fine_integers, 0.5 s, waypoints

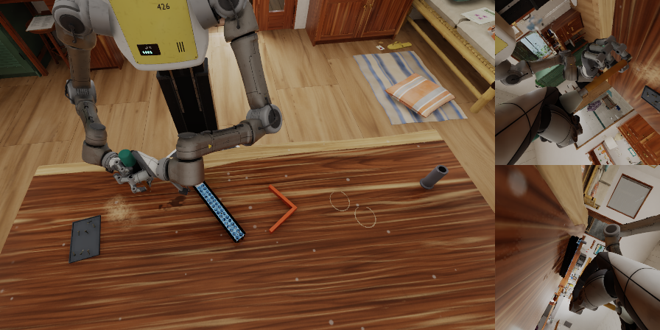R 484 -134 82, 92 33 -22, -34 94 2, 0, tips 19 47 122, 20 56 124, 7 47 74, -11 45 65. L 533 -158 242, 41 -91 -4, 91 41 3, 0, tips 22 -63 116, 21 -40 74, 6 -39 73, -10 -35 67. Base. Camera 954 203 869, -56 4 -83, 11 99 -2
48366,-13382,8196,-2910,17773,2679,0,1907,4700,12219,1978,5617,12377,732,4717,7409,-1106,4459,6540,53310,-15778,24209,9380,14005,-8582,0,2224,-6287,11592,2136,-3970,7411,566,-3875,7336,-1001,-3540,6746,0,0,0

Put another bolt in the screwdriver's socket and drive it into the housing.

50088,-18658,6403,-4805,21560,2474,0,1797,4041,12220,1854,6102,12393,647,4731,7980,-1106,4359,7040,60870,1960,22773,8530,14319,-7653,0,2353,-7106,11089,2165,-4671,6017,566,-4975,6435,-1007,-4441,5752,9,-7,0
